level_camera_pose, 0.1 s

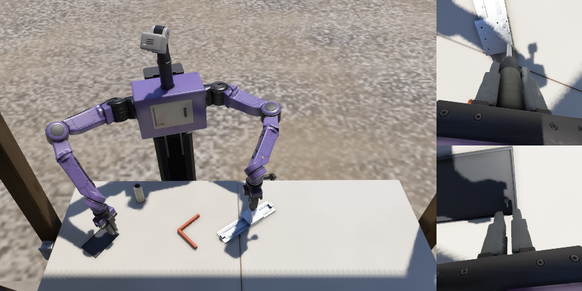R -510 1445 931, 17 98 -8, 50 -1 87, 13. L 134 1307 980, 0 100 0, 21 0 -98, 29. Base. Camera 1486, -1 70 72, 100 2 0
R372861483517598492550499587013 L533827495500600500521500402029 B500500500

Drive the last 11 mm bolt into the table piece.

R371865483507600507550491586010 L534822495500600500522500402000
